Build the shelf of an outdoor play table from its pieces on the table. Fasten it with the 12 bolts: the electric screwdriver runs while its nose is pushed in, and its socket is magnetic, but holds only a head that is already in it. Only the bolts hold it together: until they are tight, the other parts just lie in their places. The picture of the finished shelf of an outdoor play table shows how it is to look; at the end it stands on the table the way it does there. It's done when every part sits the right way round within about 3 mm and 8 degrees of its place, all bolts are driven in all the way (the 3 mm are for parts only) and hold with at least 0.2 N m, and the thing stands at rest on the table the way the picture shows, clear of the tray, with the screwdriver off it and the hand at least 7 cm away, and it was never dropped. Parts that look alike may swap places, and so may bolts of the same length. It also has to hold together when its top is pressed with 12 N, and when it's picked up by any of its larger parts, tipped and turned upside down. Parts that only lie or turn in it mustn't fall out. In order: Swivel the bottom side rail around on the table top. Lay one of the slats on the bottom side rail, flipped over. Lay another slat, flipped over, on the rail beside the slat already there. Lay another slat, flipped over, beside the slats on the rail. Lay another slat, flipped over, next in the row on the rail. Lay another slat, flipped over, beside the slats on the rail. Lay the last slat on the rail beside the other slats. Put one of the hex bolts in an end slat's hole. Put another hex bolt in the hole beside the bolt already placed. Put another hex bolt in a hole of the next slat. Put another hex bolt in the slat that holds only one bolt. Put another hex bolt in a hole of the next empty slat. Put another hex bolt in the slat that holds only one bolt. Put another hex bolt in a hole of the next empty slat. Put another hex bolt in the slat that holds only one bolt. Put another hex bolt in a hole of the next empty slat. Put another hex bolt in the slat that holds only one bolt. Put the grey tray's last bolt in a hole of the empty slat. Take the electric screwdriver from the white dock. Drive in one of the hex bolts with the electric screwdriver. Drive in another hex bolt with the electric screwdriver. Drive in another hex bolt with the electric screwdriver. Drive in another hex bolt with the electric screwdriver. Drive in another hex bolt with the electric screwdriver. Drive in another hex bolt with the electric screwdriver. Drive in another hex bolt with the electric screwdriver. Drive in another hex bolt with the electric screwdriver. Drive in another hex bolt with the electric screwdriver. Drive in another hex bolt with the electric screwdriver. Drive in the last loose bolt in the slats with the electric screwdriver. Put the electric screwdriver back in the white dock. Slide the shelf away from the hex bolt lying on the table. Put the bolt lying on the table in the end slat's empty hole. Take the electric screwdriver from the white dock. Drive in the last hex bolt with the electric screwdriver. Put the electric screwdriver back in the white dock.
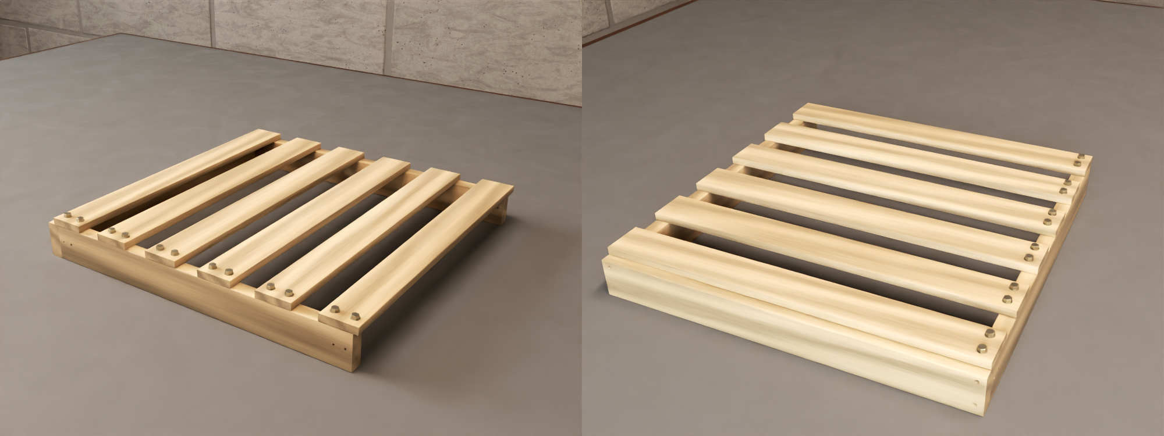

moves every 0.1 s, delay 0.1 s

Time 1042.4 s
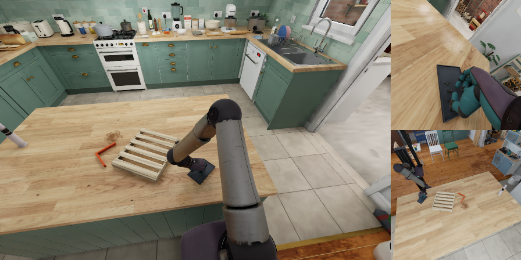C546 R504699362503600501597497523004t518533606i518561608m506544574r490540566l479539559e522575335

hold
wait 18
R501501500
R501502501
R501505502500499500500
R500507503
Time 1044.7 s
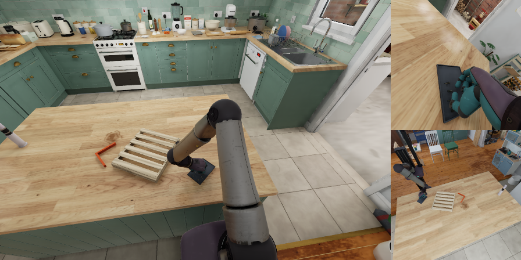C546 R505700362503600501597497523004t518533606i518561608m506544574r490540566l479539559e522575336

R500508502
R500508502
R501506500
R501504500
R501502500
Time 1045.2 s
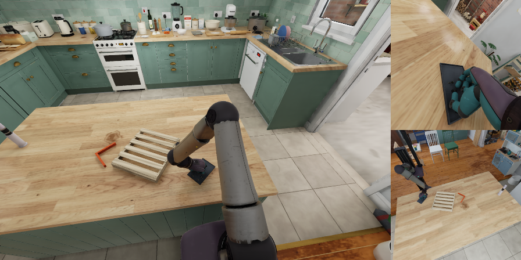C546 R504703363503600501597497524004t518533606i518561608m506544574r490540566l479539559e521578337

hold
hold
R501500499
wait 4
Rt499505500i500495500
hold
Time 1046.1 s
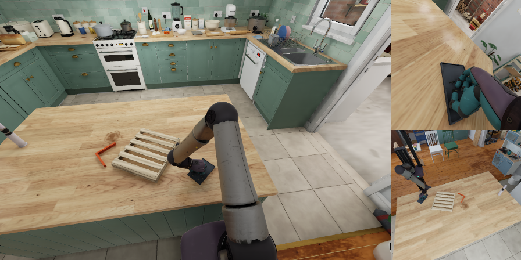C546 R504704363503600501597497524004t518533606i518561608m506544574r490540566l479539559e521579337

Rt500504500i501495500
Ri501495499
Ri500495499
Rt500501500i500496500
Rt500503500i500497500
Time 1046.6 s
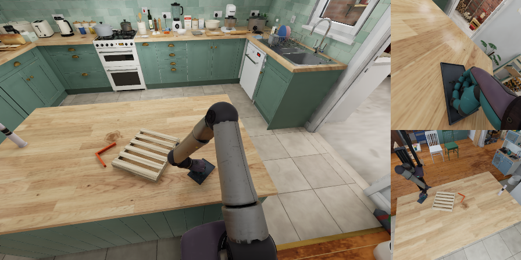C546 R504704363503600501597497524000t518538606i519553608m506544574r490540566l479539559e521579337

Rt500504500
Rt500500499i500499500
Rt501502498i501497498m500500499r500500499l500500499
Rm500500497r500500497l500500498
Rt500502499i500496498l500500497
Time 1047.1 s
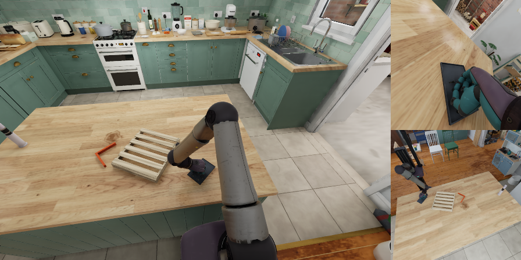C546 R504704363503600501597497524000t518539606i519552608m506543573r490540565l479539559e521579337

Ri500497498m500500497r500500497
Rm500500497r500500497l500501498
Rr500501498l500501498
Rm500500498r500501498
R501499499
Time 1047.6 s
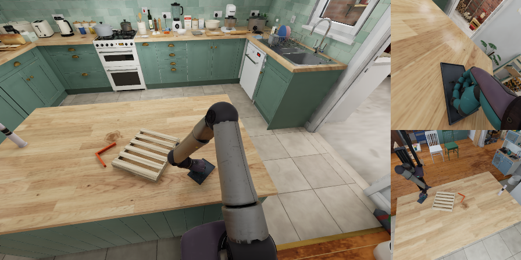C546 R504704363503600501597497524000t518539606i519552608m506544569r490541561l479540555e521579337

R501497499
R501495499
R501492499
R500490499
R500491500
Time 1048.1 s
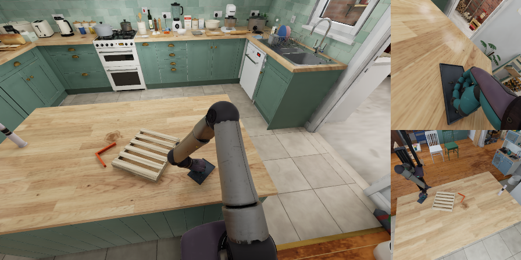C546 R504702363503600501597497524000t518539606i519552608m506544568r490541560l479540554e521578337

hold
hold
R501499499
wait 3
R501499500
R501497501500499500500
R502495505
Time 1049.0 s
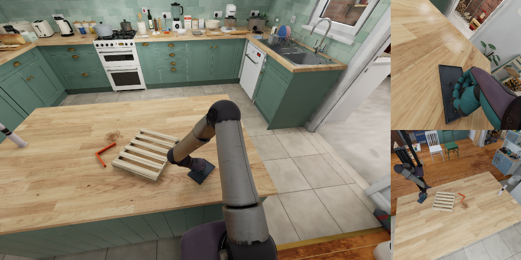C546 R504700363503600501597497524000t518539606i519552608m506544568r490541560l479540554e522576336

R505493513501497500500
R509493524501495500500
R513494536500493500500
R515497546500491500500
R517500551500491500500
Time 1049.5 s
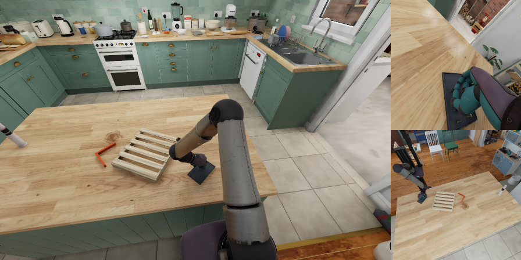C546 R507698373503600501595497530000t518539606i519552608m506544568r490541560l479540554e526576337

R518502552501490500500
R517504548501491500500
R515505542501492500500
R512507533500494500500
R509508525500495500500
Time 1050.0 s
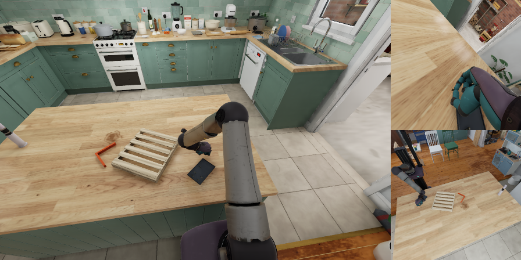C546 R514700394503600501590497543000t518539606i519552608m506544568r490541560l479540554e530582340

R506509515
R503509509501498500500
R501508503
R500506501
R501503499
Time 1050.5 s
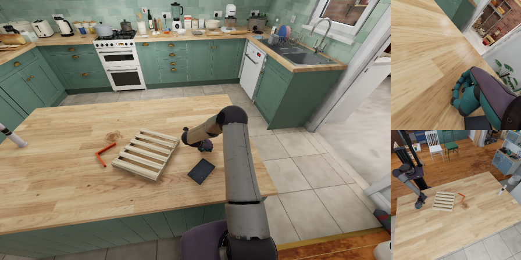C545 R516699403503600501589496546000t518539606i519552608m506544568r490541560l479540554e530582345

R501502499
hold
Ri500498499
Rt500501500i500499500
Rt500498500i500502500
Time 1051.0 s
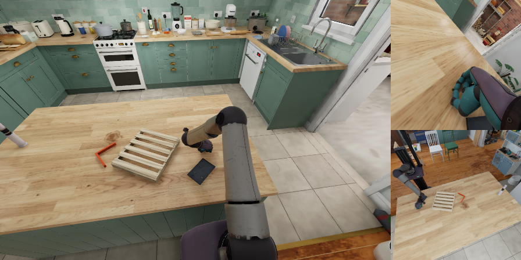C546 R516704400503600502588496546000t517539606i519552608m506544568r490541560l479540554e530586342

Rt500496500i499504500
Rt500495501i499505500
Rt500498500i499506500m500500502r500500502l500500502
Rm500499503r500499503
Rm500499504r500498503
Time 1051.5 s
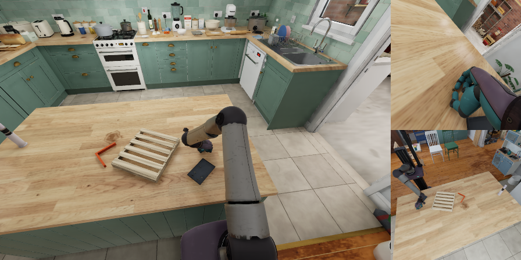C546 R516705400503600502588496546001t517535606i518558608m506543569r490541561l479540555e530586342

Rm500499503r500499503l500500502
R501497499m500500502r500500503l500499503
R501496499501500501500m500501502
R501494498503501502500
R501493497505502503500
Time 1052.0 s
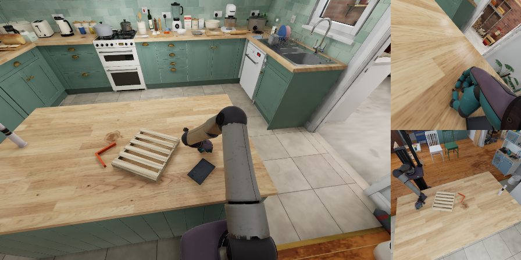C546 R516704400503600502588496546001t517535606i518560608m506543573r490540565l479539559e531586342

R502494496509503504500m500501501
R503496495512504506500
R503498495515504507500m500500501
R503498494516504507500
R502499494516504507500
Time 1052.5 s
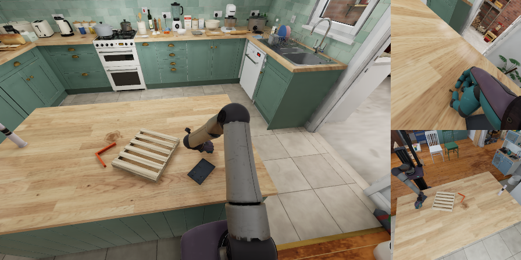C546 R517702399497599516591496542001t517535606i518560608m506544574r490540566l478539559e531581340

R502499494514504507500
R501499496510503505500
R501500497507502503500
R501500498
hold
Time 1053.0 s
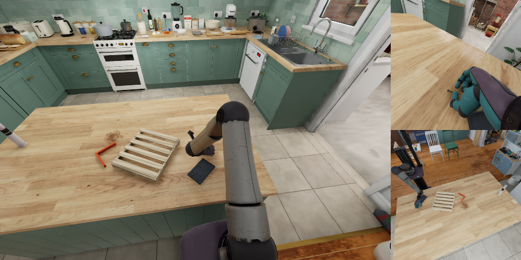C546 R517702398490593535593497536001t517535606i518560608m506543574r490540566l478539559e529579339

hold
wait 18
R500499501
R499500503
R497500507
R495501509500499501500
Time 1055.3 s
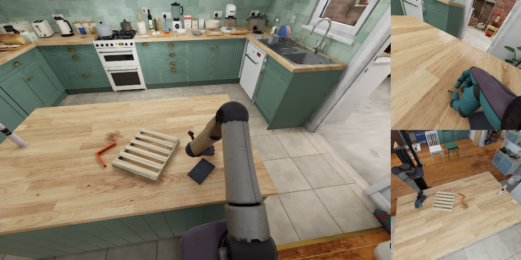C546 R516702399489593536593497536001t517535606i518560608m506543574r490540566l478539559e529580339

R495503509
R497504508500499500500
R498505505500499500500
R500504502
R500503500
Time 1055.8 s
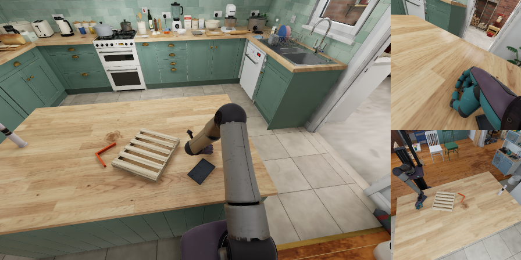C546 R514704402488593536593497538001t517535606i518560608m506543574r490540566l478539559e528582340

hold
hold
R501500499
hold
hold
hold
hold
R501499500
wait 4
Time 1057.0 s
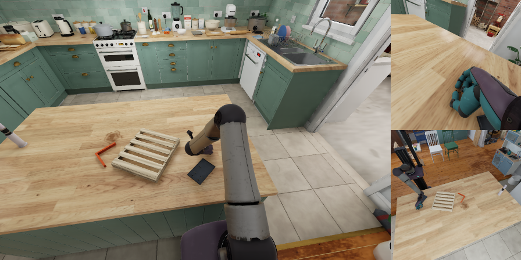C546 R515705403488593536593497538001t518535606i518560608m506543574r490540566l478539559e528583340

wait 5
R501500499
hold
hold
hold
Rt500499501
hold
hold
Rt500504501i501495500
Rt500504500
Ri501495500
Ri500495500
Rt500498499i500498499m500500499
Rm500500498r500500498l500500499
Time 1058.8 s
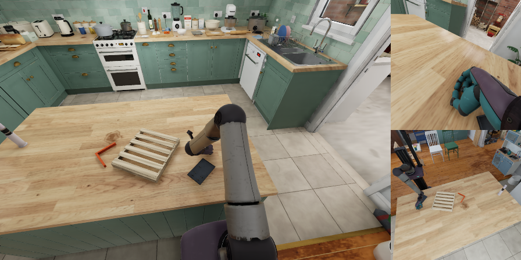C546 R515705403488593536593497538000t518538606i519555609m506543574r490540566l478539559e529583340

Rt500499499m500500497l500500498
Rt500502500i500499500r500501498
Rm500500498r500501498l501501498
hold
Rm500500499
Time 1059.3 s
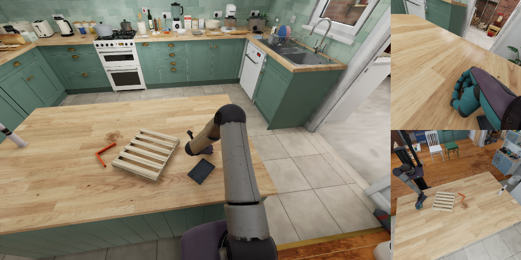C546 R515705403488593536593497538000t518537606i519554608m506543571r490541563l479539557e528583340

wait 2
Rm500500499
R500499500r500500499
R500498500
R500495500
R501493499t500502499i501498499
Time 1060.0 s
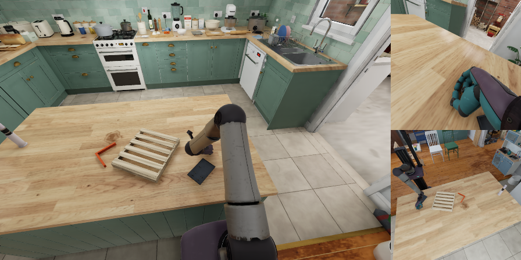C546 R515705403488593536593497538000t518537606i519554608m507543570r490541562l479540556e528583340

R501490499
R501491499i500498499
hold
hold
hold
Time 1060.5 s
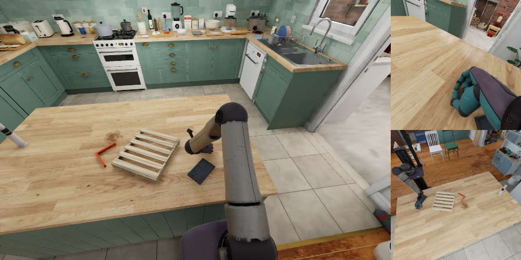C546 R515702403488593536593497538000t518537606i519554608m507543569r490541562l479540556e529580339

hold
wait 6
R501498499
R500497499
R499497499
R495497498501500500500
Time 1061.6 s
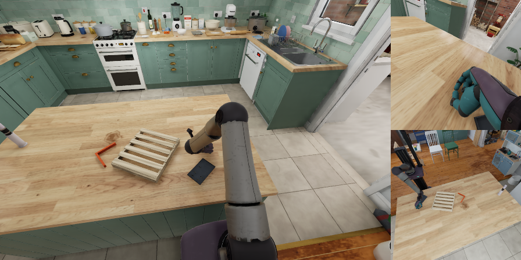C546 R514701403488593536593497538000t518537606i519554608m507543569r490541562l479540556e529580339

R486494495503499501500
R476490492506498502500t500501500
R463488488510498505500
R453487486515498507500t500502499
R446487483521497509500i500498499
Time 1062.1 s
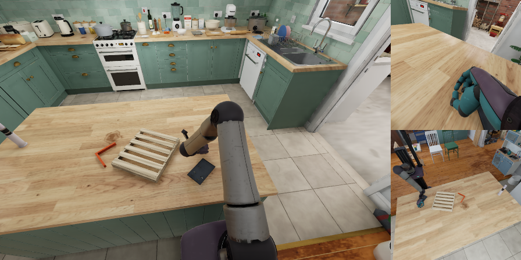C545 R502693403483587545592497539000t518537607i519553608m507543569r490541562l479540556e522574340

R444488483525497511500
R444490482529497514500
R445492482532497516500e460529503
R448493483533496517500
R452495483533496516500
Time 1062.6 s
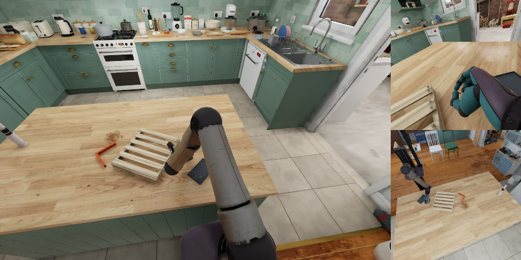C546 R477692394466555576591497542000t518537606i519553608m507543569r490541562l479540556e506587337

R459496486530497515500
R467498488526498513500
R476499492520499510500
R484501494515499508500
R490502496510499505500
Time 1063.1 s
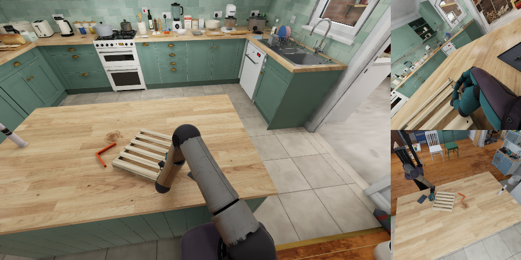C546 R463690390457520588590497544000t518537606i519553608m507543569r490541562l479540556e493601336

R496502497
hold
R500500499501500501500
hold
hold
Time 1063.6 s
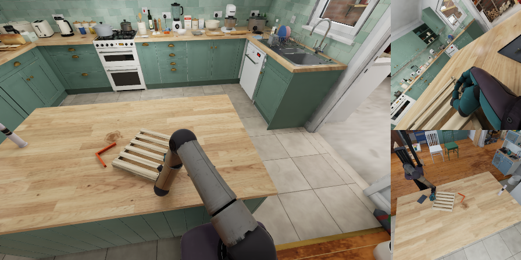C546 R460690389456512589589498545000t518537606i519553608m507543569r490541562l479540556e490607336

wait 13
R501499500
hold
R500499501
R500499501
R500500501
R500500501
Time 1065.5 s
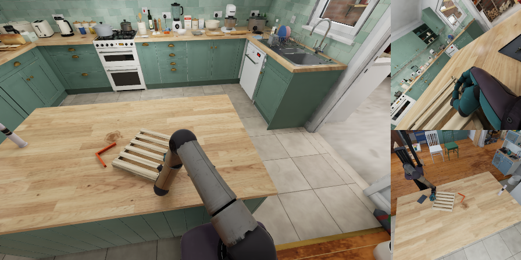C546 R460690390456512589589498545000t518537606i519553608m507543569r490541562l479540556e490607336

hold
R500500500
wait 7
R501500500
R501501500
hold
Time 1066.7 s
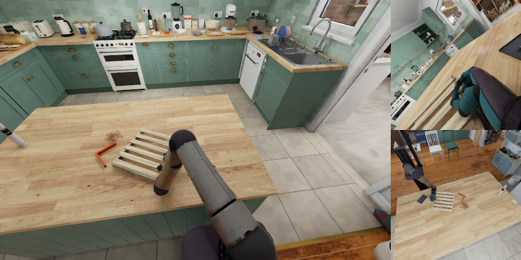C546 R460691390456512589589498545000t518537606i519553608m507543569r490541562l479540556e490607336

R501501499
R502500498
R502500498
R502500498
R502500498
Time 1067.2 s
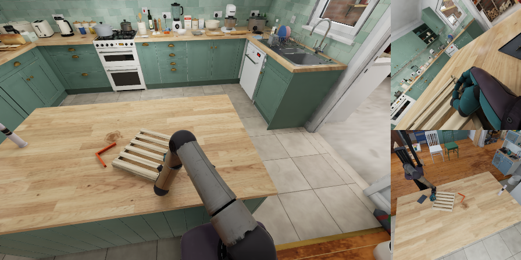C546 R460691390456512589589498545000t518537606i519553608m507543569r490541562l479540556e490608336

R502501498
hold
Rt500501500i500499499
Ri500501500
Rt500499500i500502500
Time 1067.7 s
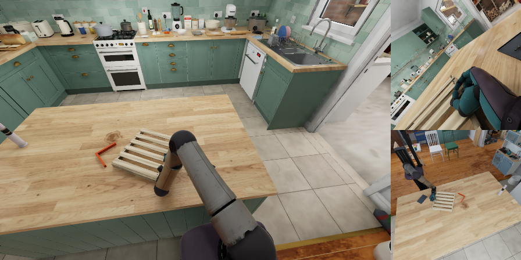C546 R460692390456512589589498545000t518537606i519553608m507543569r490541562l479540556e490608336

Rt500497500i500504500
Rt500496500i499505500m500500501r500500501
R501499499t500498500m500500503r500500502l500500502
Rm500500504
Rr500500502l500499502
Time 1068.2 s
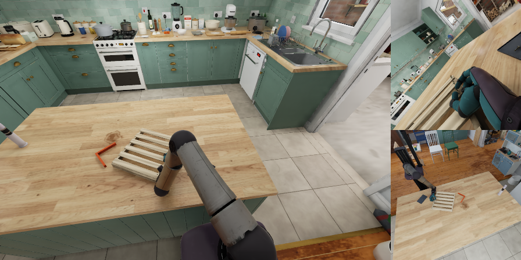C546 R460692390456512589589498545002t518534606i518559608m507543571r490541563l479540557e490608336

Rr500499503l500499502
Rm500500501
hold
hold
hold
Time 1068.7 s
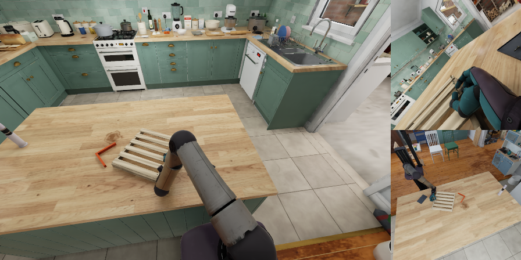C546 R460692390456512589589498545002t518534606i518559608m507543574r490540566l479539560e490608336

hold
hold
hold
hold
hold
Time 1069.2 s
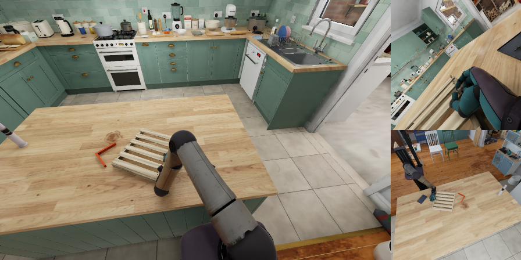C546 R460692390456512589589498545002t518534606i518559608m507543574r490540566l479539560e490608336

hold
hold
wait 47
R502498499499498499500
R504498499498496498500
R507496499495491497500
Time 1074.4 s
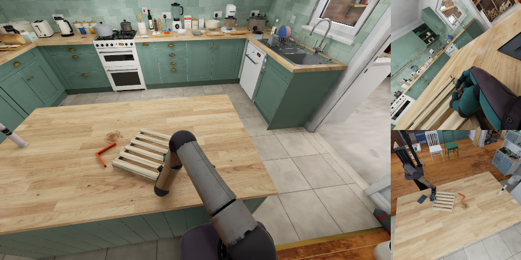C546 R460692390455512589589498545002t518534606i518559608m507543574r490540566l479539560e490608336

R509495498492485495500
R513495498489478492500
R516496497487473489500
R518497497487469486500
R518497497487468485500
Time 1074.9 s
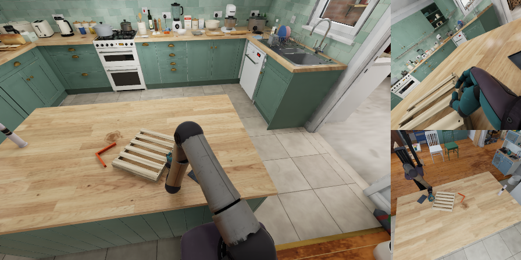C546 R463691389437528573575497566002t518534606i518559608m507543574r490540566l479539560e496596337

R517498497489468484500
R516498497491468483500
R516498497493468482500
R516498497495467482500
R516498497496467482500
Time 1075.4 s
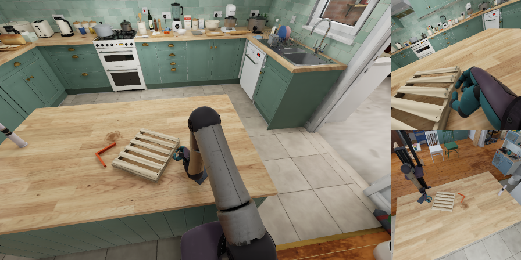C546 R470692386422557526529496596002t518534606i518559608m507543574r490540566l479539560e511578335

R515499497498467482500e522484496
R514499497500467482500
R513500496502467483500
R514500496504466484500
R514500495505466485500e503498499
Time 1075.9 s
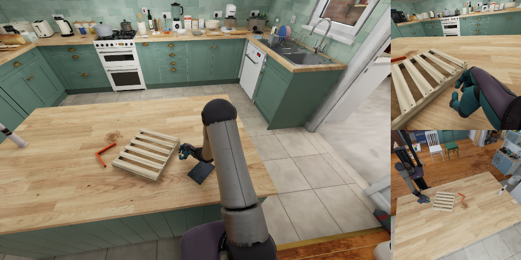C546 R477692383437577489478496598002t518534606i518559608m507543574r490540566l479539560e519573333

R514500494507466486500
R513500493508466486500
R513501493509465488500
R513501493509465489500
R513502492510465491500
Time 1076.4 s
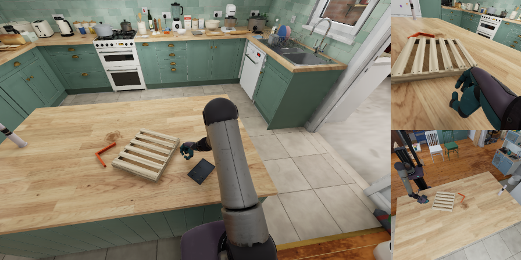C546 R483693380463589474435496576002t518534606i518559608m507543574r490540566l479539560e518572333

R513501492511465492500
R514501491511465494500
R514502491511465495500
R514502491511465497500
R514502491511465498500
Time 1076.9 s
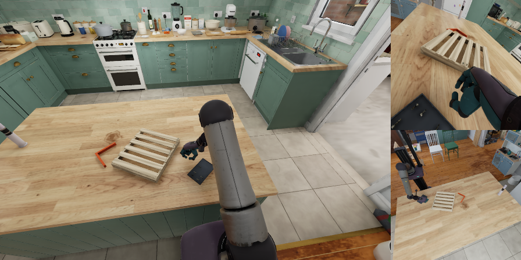C546 R490694377491597478403497526002t518534606i518559608m507543574r490540566l479539560e515575334

R515502491510465500500
R516503491509464501500
R516503491509464502500
R516503491508464502500
R516503492507464503500
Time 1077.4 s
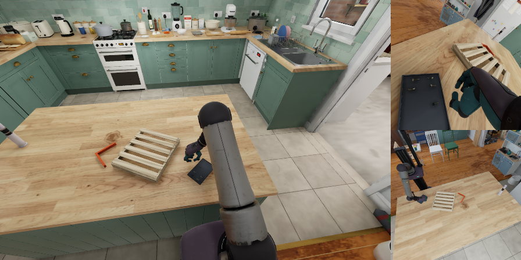C546 R496696374499599490403496476002t518534606i518559608m507543574r490540566l479539560e515577335

R516504492505464503500e501510506
R516504492504466503500
R514505493502469502500
R511504494501477501500
R507503496501485500500
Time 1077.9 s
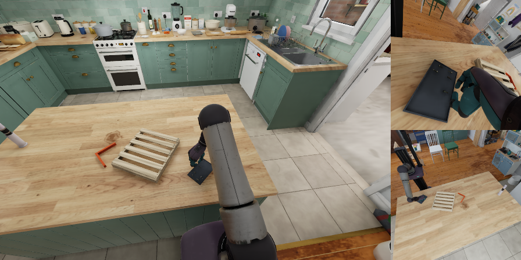C546 R503698371498600497429497429002t518534606i518559608m507543574r490540566l479539560e515581337

R505502497500492500500
hold
R501500499500499500500
hold
hold
hold
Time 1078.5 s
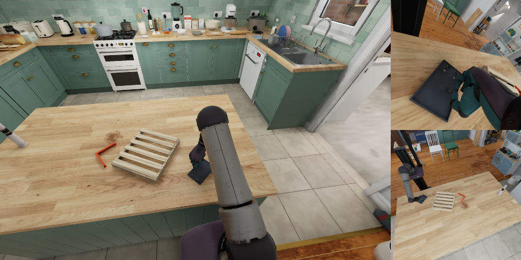C546 R505699370498600498440497420002t518534606i518559608m507543574r490540566l479539560e514583338

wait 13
R502501499
R502503499
R503506498500499500500
R503507497
R503508497
R503508497500499500500
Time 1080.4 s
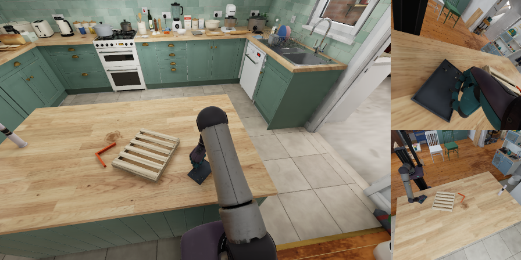C546 R506701370498600498441497419002t518534606i518559608m507543574r490540566l479539560e514584339

R502507498
R501505499
R501503499
hold
hold
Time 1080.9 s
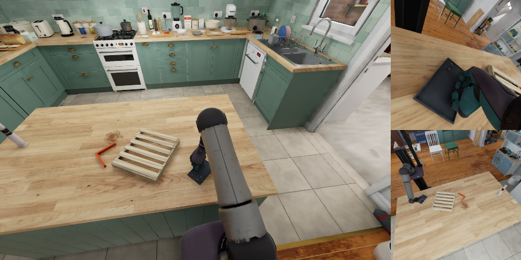C546 R506704369498600497441497419002t518534606i518559608m507543574r490540566l479539560e514586339

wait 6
R500500499
hold
R500501499
hold
R500500500
hold
Rt499500500
Rt499503500i500497500
R501500499t500504500i501495500
Rt500504500
